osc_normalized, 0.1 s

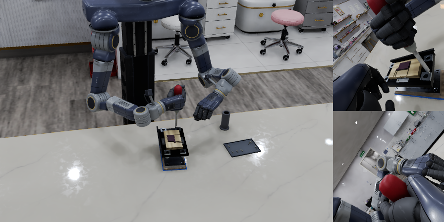R 297 69 265, -77 62 10, 63 77 8, 0, tips 35 62 103, 20 35 71, 5 36 68, -9 32 63, -22 31 60. L 416 116 152, 11 -27 -96, -36 89 -29, 6, tips 17 -32 107, 18 -62 108, 6 -44 74, -10 -40 66, -21 -39 59. Base. Camera 1620 -558 1149, -76 32 -57, 38 93 2

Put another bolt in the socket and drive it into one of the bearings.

[-0.002, -0.004, -0.005, 0.000, 0.000, 0.000, 1.00, 0.000, 0.000, 0.000, 0.000, 0.000, 0.000, 0.000, 0.000, 0.000, 0.000, 0.000, 0.000, 0.000, 0.000, 0.000, 0.000, 0.000, 0.000, 0.000, 0.000, 0.000, 0.89, 0.000, 0.000, 0.000, 0.000, 0.000, 0.000, 0.000, 0.000, 0.000, 0.000, 0.000, 0.000, 0.000, 0.000, 0.000, 0.000, 0.000, 0.000]
